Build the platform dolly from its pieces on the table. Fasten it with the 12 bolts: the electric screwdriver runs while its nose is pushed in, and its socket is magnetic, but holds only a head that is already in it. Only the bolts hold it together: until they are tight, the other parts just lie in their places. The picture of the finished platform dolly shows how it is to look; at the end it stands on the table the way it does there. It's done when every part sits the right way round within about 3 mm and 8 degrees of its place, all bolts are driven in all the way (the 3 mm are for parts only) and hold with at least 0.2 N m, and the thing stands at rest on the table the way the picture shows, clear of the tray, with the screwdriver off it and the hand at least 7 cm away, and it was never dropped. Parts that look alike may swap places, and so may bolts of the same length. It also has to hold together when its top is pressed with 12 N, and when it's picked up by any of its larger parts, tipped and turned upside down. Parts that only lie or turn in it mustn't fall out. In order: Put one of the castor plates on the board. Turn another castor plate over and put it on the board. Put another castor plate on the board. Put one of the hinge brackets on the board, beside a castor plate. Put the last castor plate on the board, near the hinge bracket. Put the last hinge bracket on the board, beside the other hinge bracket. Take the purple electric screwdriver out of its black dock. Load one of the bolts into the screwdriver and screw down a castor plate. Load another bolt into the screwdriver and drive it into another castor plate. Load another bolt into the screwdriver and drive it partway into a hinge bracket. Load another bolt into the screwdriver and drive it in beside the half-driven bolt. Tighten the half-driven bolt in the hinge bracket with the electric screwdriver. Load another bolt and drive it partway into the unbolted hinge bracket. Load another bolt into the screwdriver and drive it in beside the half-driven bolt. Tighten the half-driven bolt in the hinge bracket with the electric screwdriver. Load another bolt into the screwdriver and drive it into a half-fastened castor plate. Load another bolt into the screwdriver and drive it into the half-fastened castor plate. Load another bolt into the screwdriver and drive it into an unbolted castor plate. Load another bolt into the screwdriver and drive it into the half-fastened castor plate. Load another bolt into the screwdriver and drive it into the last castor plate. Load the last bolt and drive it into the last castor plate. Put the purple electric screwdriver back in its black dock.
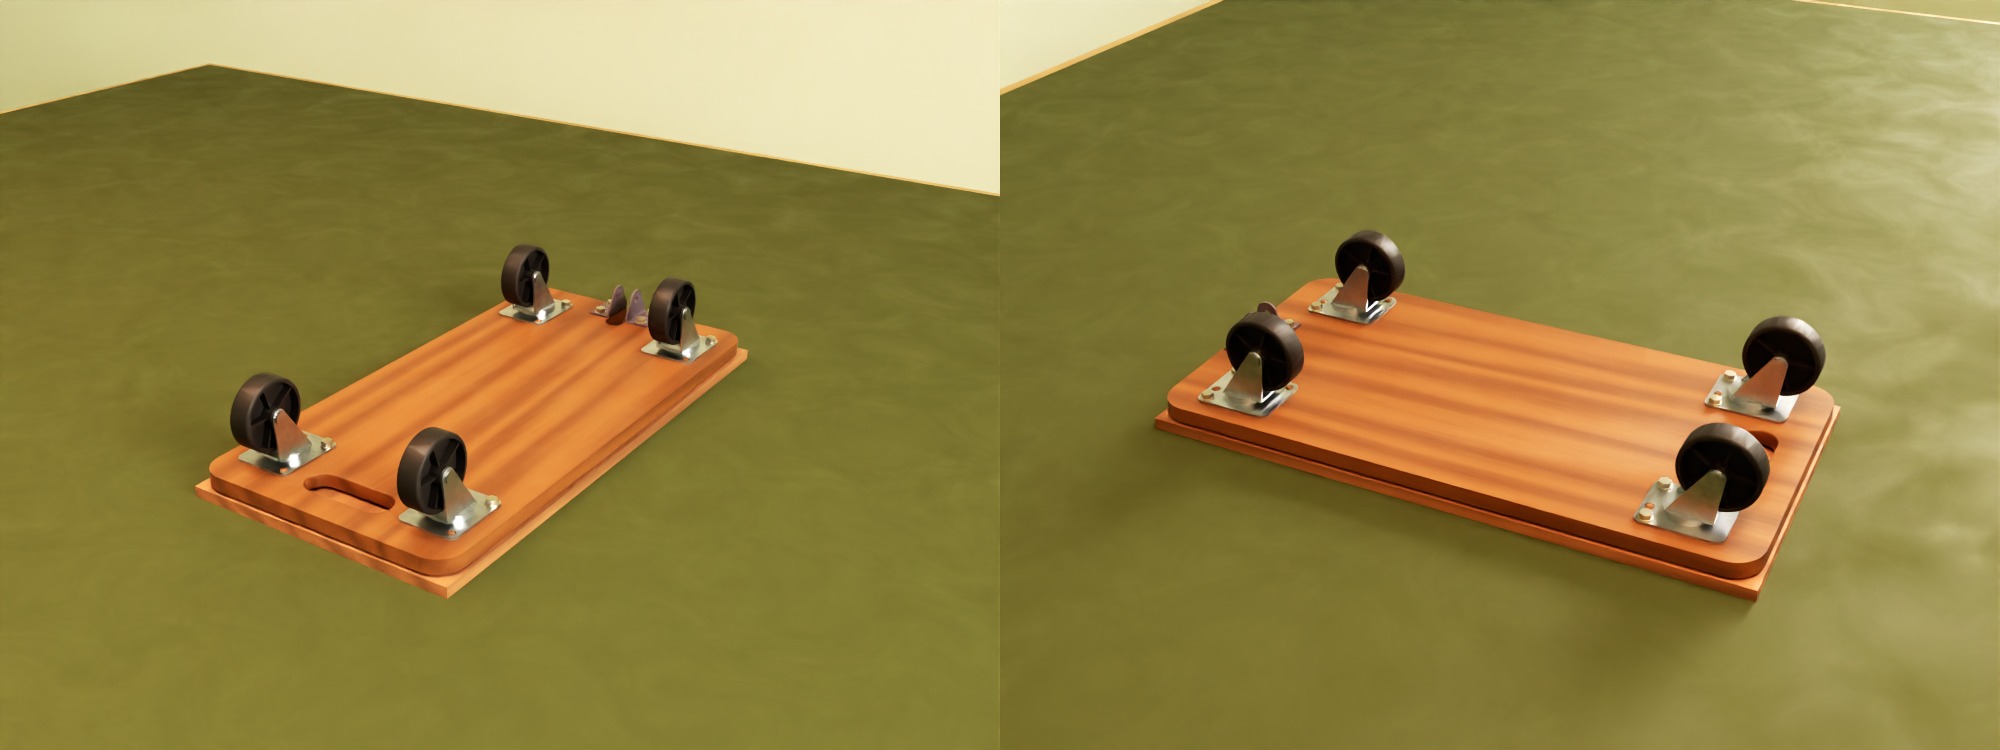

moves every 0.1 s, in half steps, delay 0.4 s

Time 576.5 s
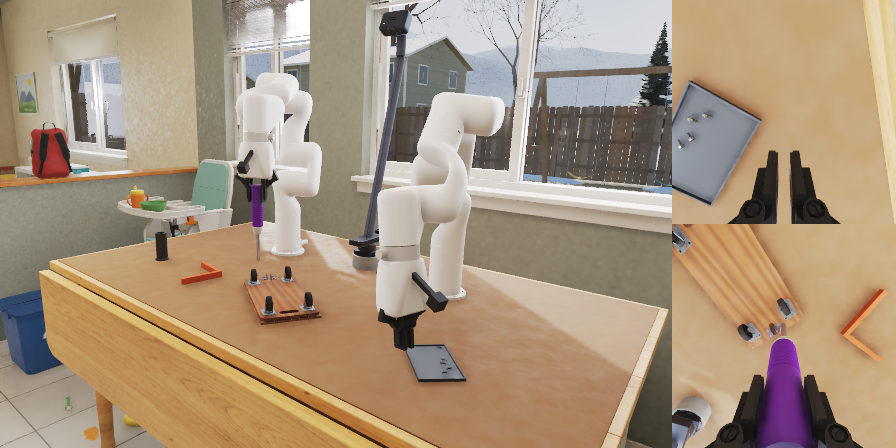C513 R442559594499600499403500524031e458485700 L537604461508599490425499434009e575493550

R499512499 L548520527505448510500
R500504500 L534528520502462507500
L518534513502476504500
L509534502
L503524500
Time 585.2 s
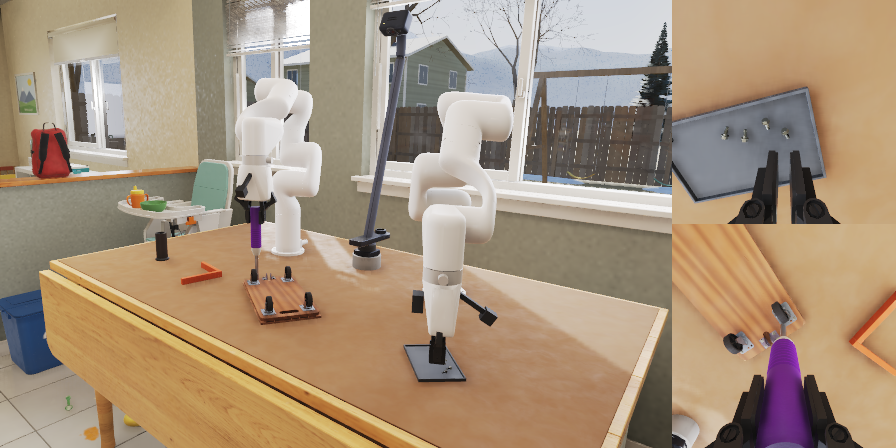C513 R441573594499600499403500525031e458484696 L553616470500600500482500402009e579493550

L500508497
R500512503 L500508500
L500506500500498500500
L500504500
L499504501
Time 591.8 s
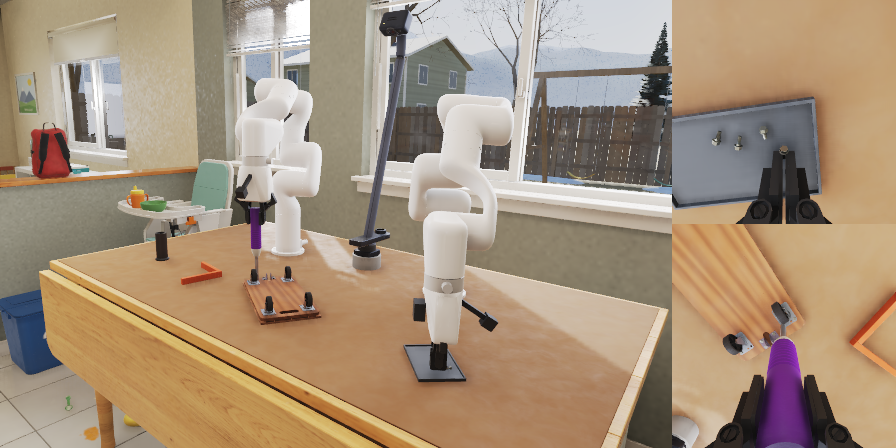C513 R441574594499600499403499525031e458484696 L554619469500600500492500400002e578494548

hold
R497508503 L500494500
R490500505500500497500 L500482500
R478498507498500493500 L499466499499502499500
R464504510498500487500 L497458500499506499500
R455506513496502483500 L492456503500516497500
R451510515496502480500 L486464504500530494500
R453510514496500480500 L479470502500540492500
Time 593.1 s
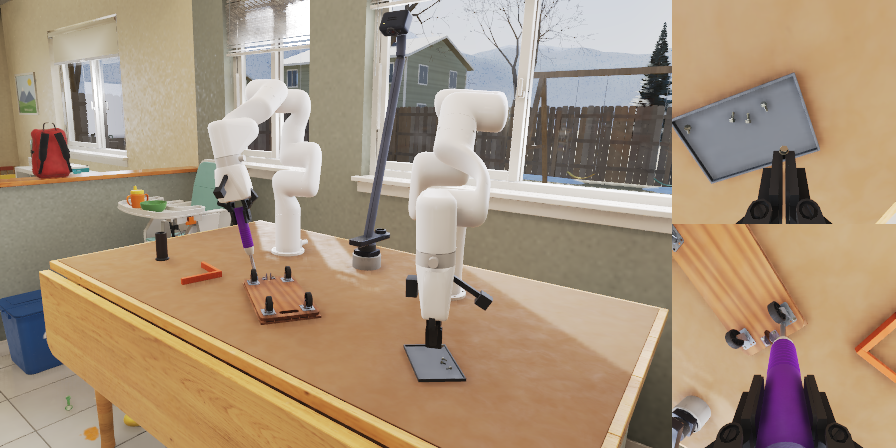C513 R427575597526596492407528523031e455484694 L549606470505600498463500407002e577490556

R469514507496500486500 L472482510493550493500
R489500503498500490500 L474484511493550493500
R499488501498500493500 L475488515493552493500
R500476500 L475492518493550496500
R496466502 L477494520491550498500
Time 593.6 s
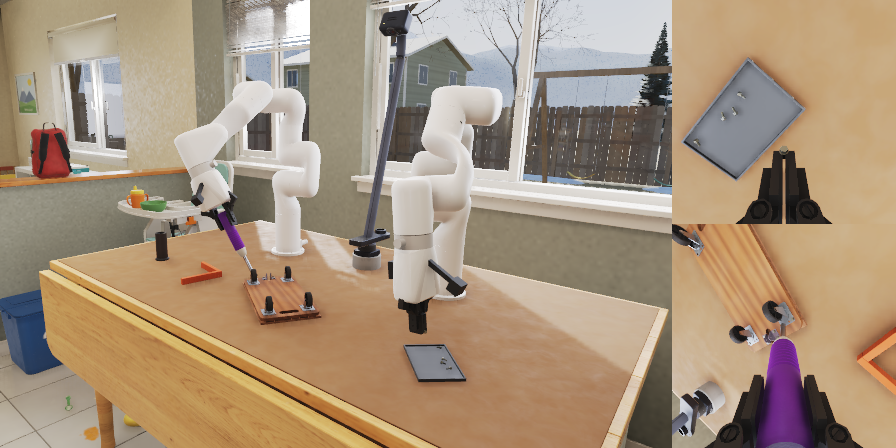C513 R417579600546588487415548522031e449484686 L541599471509599488424500435002e576488561

R493454502 L476498521490550499500
R494444497 L478502524490550499500
R502436489500500497500 L480498522490550499500
R521436473 L480496525492552500500
R550458451500500494500 L482498529490552502500
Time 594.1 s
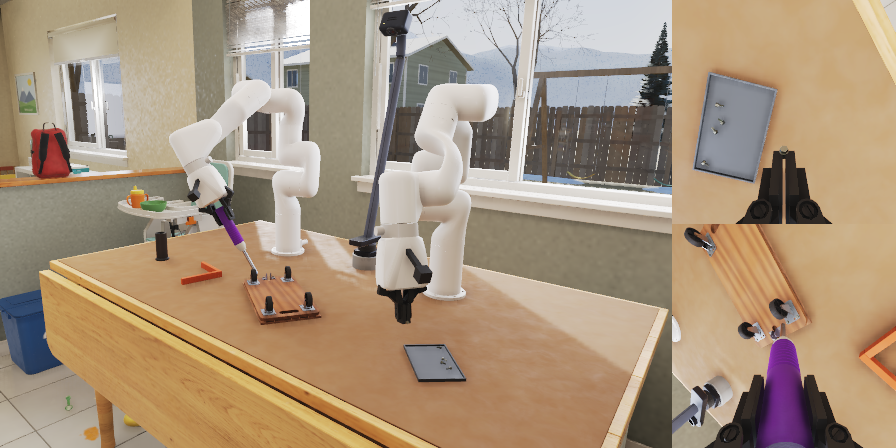C513 R416572600548586486416550521031e450484687 L535597476505597477402500478002e576486569

R570480434 L483498531490550502500
R569490430500500494500 L482500532492550503500
R565488429497500494500 L485500532492550503500
R569494430497500494500 L488502535490550505500
R577496427497500494500 L486500539490552505500
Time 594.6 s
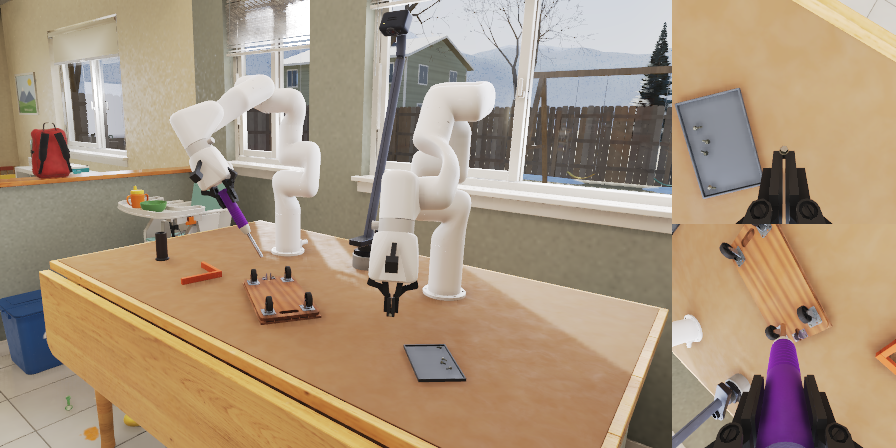C513 R425560590551585487418553521031e450484686 L529597484492595469404500527002e577485578

R573500428498500496500 L486502542492552506500
R573502428500500494500 L486504542493552507500e514500518
R573498428497500494500 L487510545495550506500
R573498428497500494500 L484512548495552506500
R574502430497500494500 L488518552496552507500
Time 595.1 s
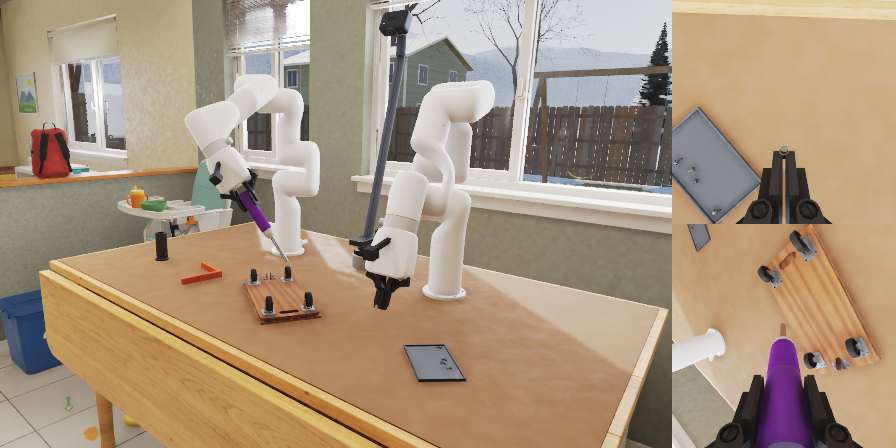C513 R444559571554583486420556521031e450485677 L525597493472591470427500568002e580484585

R573510431498502493500 L491516551496550510500
R569514427 L494520557498552509500
R563518433498500496500 L494520557499552510500
R555516445498500496500 L496518555499552510500
R540508458 L497518554500550508500
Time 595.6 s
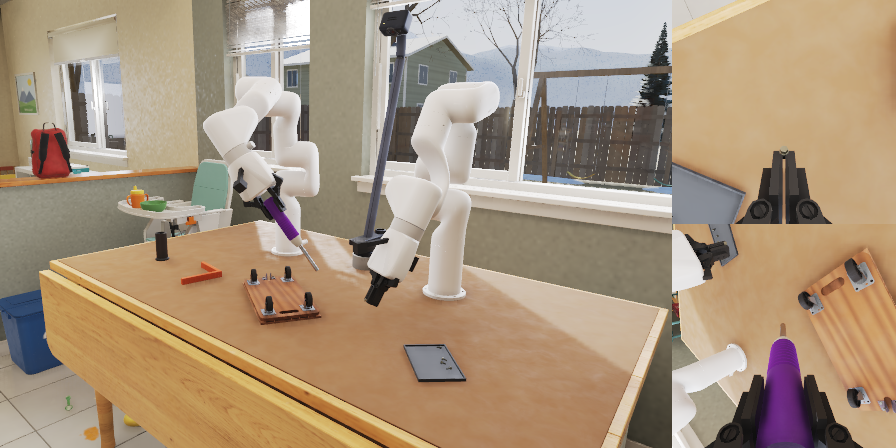C513 R465560551558580484423560520031e450489663 L522600507454587483466501594002e584484587

R528502472497500497500 L495516550502546507500
R515500484 L492508541502536507500
R507496490 L486496530502524504500
R510494492 L483488519501514501500
R508494491 L481484509501508501500
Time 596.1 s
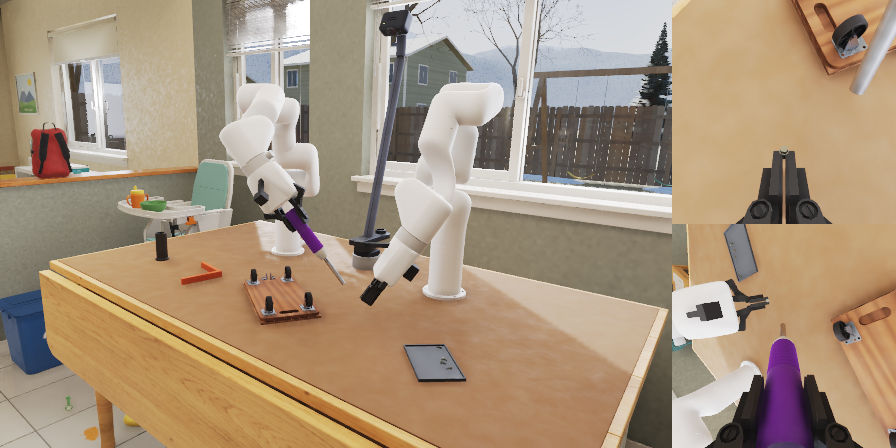C513 R478564538560578484424562519031e451494652 L521605522445583506512501599002e585484586

R505496494 L486488504
R500498497
L500496500
hold
hold
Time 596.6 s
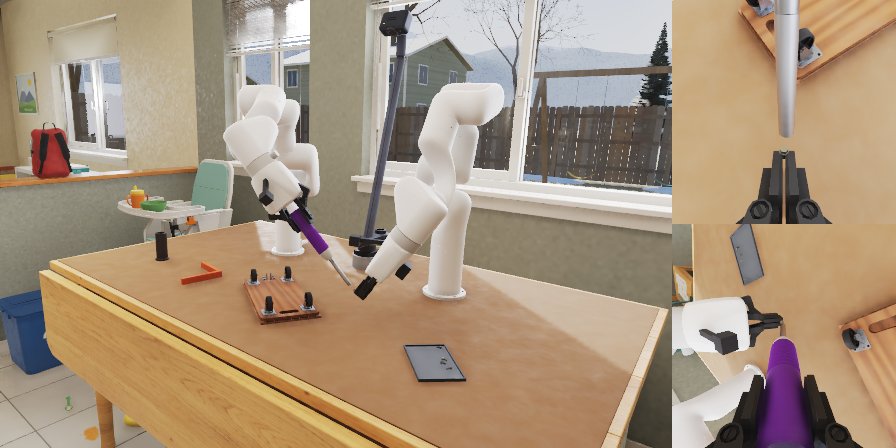C513 R481563536560578484424563519031e451495650 L517603526444582514525500597002e586484587

R500498500 L500502500
hold
hold
hold
hold
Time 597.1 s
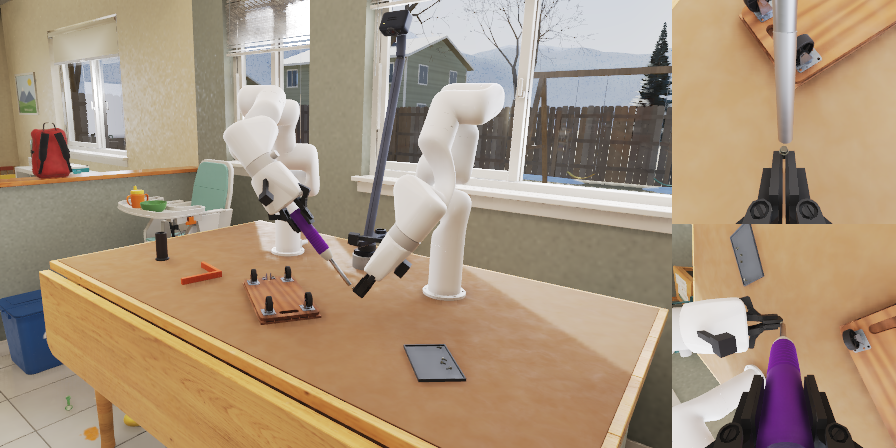C513 R480563535560578484424563519031e451495650 L517603526444582514525500597002e586484587

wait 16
L499498501
L494494503
L493492505
L493494505
L494494503
L494494500
L496496499
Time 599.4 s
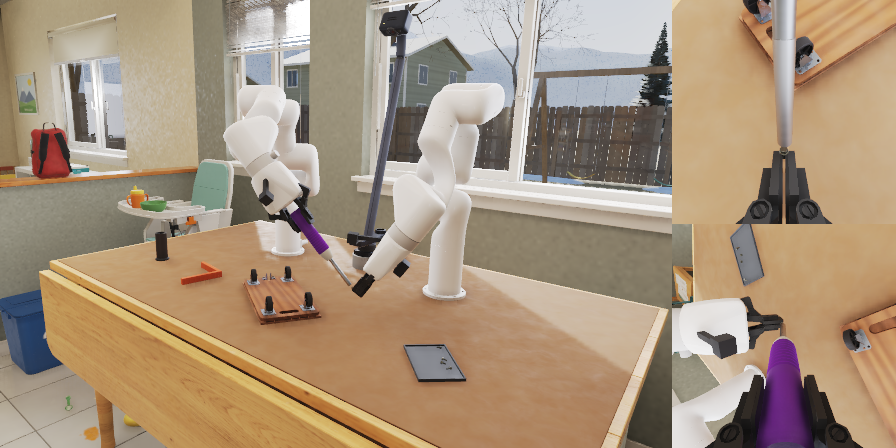C513 R480563535560578484424563519031e451495650 L516602527444582514525500597002e587484588

hold
hold
R503500500500500497500
hold
hold
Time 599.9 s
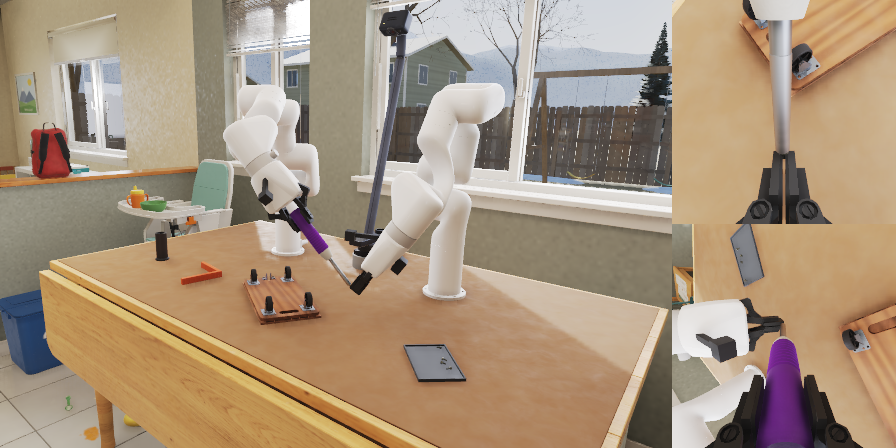C513 R480563535561578483425563519031e451495650 L515601527444582514525500597002e587484589

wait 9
L499496499
L500496497
L500494494
hold
R501502501494492500500
R501502501486482504500 L497498500
R500502503475466507500 L496498502
R500500503462450509500
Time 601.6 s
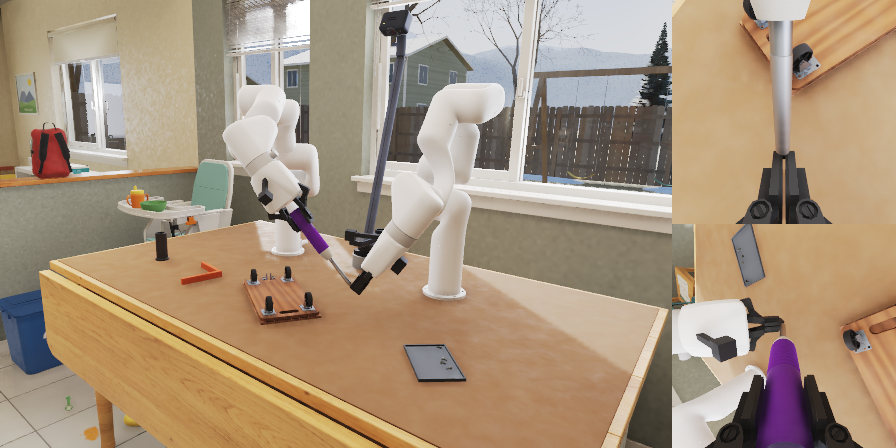C513 R480562535561577483425563519031e451495650 L515600527444582514525500597002e587484589

R503500503452440511500
R503500503445432513500
R503498500447432514500
R500500500448434512500
R500498500459448509500
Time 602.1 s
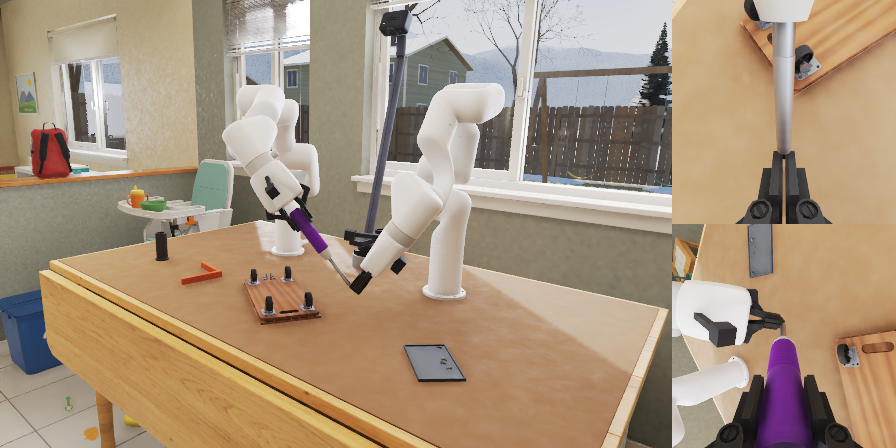C513 R480562535561577483421558481031e450495651 L514600527444582514525500597002e587484589

R500498500473464506500
R501498499486480504500
hold
R500498500499498499500 L500500500
hold
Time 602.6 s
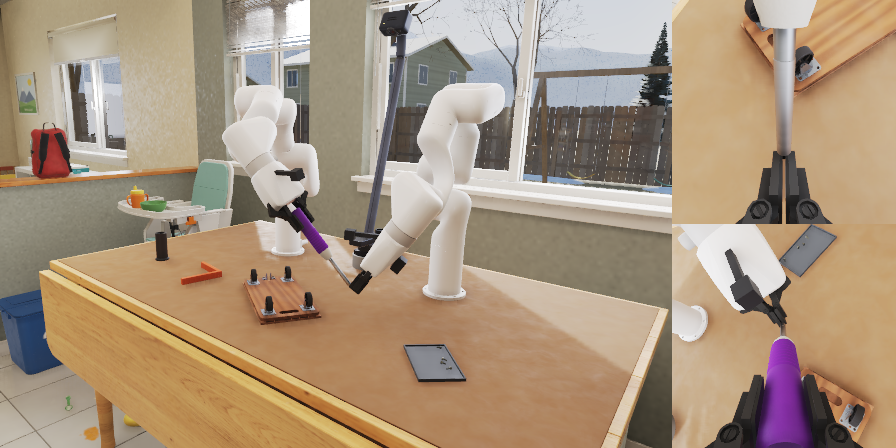C513 R480563536562576482444527422031e448495651 L514600527444582514525500597002e587484589

R500498500
hold
hold
hold
hold
